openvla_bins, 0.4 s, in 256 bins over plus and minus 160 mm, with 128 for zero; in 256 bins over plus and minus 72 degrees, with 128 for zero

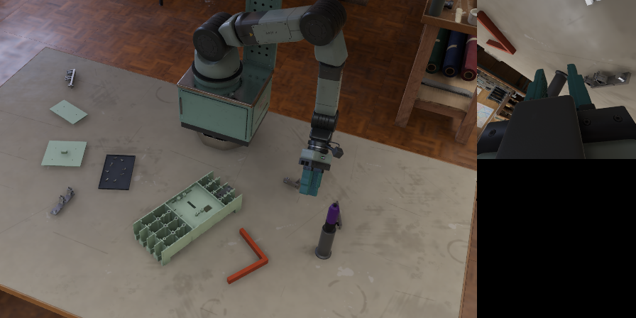R 213 97 1697, -22 98 2, 70 14 70, 32. Camera 1347, 4 -70 -72

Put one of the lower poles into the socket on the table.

188 131 145 113 182 116 87
